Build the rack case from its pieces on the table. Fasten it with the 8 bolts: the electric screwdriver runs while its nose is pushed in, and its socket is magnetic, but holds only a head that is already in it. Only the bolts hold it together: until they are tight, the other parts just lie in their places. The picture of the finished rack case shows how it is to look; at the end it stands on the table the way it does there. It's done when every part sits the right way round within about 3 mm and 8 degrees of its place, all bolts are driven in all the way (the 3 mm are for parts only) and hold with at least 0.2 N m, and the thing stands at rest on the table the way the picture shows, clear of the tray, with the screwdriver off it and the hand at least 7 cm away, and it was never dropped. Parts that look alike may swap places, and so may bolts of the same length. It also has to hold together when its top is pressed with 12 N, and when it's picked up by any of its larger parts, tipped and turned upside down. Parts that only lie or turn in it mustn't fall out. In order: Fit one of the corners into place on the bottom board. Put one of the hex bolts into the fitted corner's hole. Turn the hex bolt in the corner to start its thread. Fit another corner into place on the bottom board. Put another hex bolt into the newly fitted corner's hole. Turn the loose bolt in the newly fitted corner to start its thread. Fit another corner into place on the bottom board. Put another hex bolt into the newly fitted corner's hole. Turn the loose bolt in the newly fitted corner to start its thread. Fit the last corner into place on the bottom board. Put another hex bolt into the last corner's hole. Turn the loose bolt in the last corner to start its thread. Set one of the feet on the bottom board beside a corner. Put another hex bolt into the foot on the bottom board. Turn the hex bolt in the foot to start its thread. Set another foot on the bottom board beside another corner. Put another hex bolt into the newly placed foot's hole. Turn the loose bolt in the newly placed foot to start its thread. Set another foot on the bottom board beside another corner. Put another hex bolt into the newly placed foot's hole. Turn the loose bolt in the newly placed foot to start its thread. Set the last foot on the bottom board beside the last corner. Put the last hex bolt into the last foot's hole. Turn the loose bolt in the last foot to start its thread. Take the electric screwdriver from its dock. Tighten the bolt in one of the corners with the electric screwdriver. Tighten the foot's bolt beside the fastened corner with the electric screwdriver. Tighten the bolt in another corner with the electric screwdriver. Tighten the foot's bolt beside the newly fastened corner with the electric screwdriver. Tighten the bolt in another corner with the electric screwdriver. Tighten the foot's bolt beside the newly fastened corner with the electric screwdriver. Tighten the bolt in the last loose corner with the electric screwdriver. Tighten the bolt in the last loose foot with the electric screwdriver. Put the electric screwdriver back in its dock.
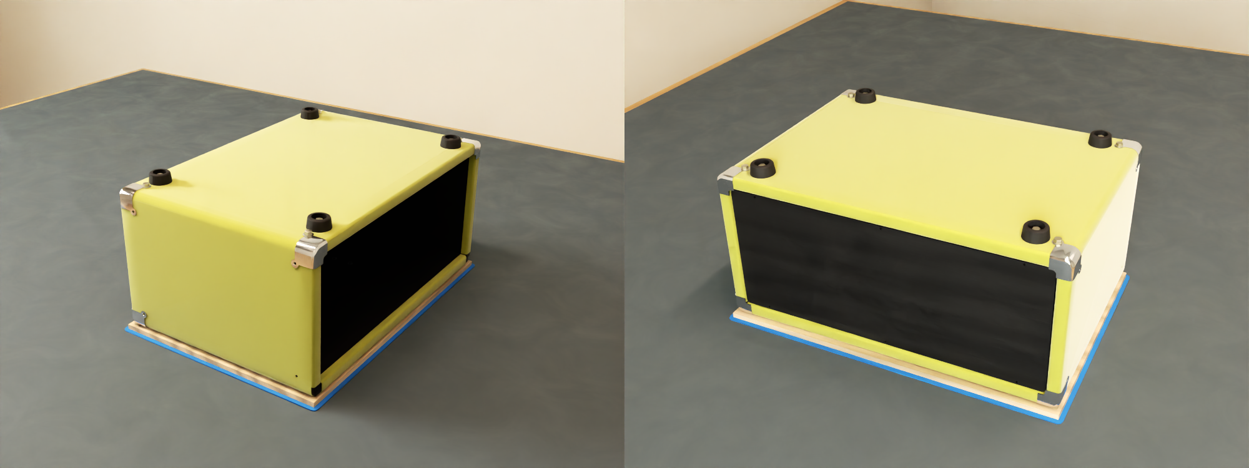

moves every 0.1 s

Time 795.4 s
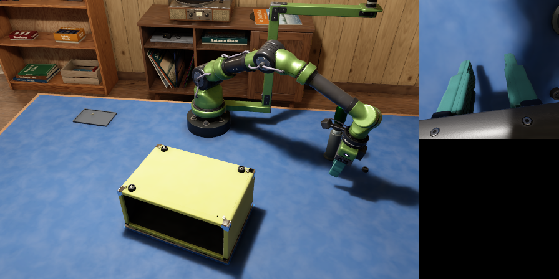C538 R599695459489598516540490591037e542613489

R550505523498460481500
R549502522497462481500
R545499520496465481500
R539497518495470483500
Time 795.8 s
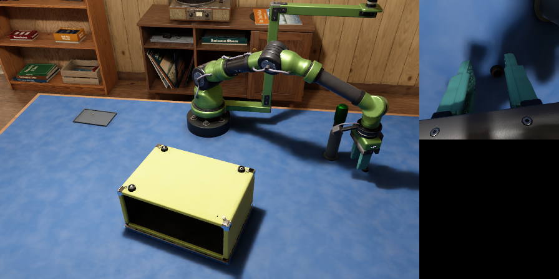C538 R620695468509599510482492598037e545615490

R531498515495477487500
R521501509497485491500
R512504504498492494500
R505504501499496497500
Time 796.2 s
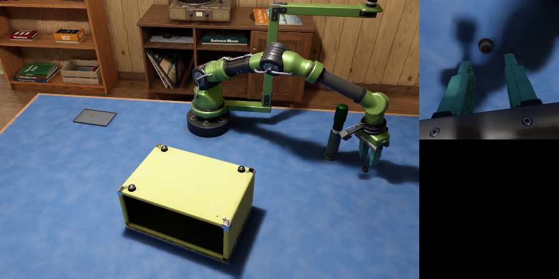C538 R628696472519598508462500592037e547616490

R502503501
hold
hold
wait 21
R500501500500500500490
